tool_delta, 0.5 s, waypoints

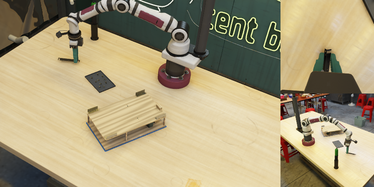R -276 1279 1707, 0 100 0, -10 0 -99, 15. Camera 1301, 4 66 75, 100 -5 0

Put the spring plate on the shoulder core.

R521569449516510436485
